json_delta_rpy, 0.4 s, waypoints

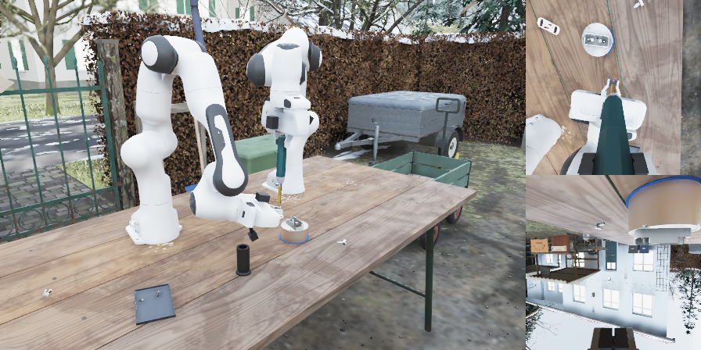R 447 -136 909, 37 90 -24, -92 38 0, 2. L 456 -126 1138, -3 -3 -100, 98 -20 -2, 28. Camera 1232 -954 1387, -69 66 -30, 69 72 0

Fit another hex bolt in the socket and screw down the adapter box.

{"right": {"position": {"x": 0.4, "y": -0.2, "z": 0.0}, "rotation": {"roll": 0.0, "pitch": 0.2, "yaw": 0.0}, "grip": 0.00}, "left": {"position": {"x": 1.2, "y": 7.0, "z": -9.0}, "rotation": {"roll": 0.0, "pitch": 0.0, "yaw": 5.1}, "grip": 0.00}}
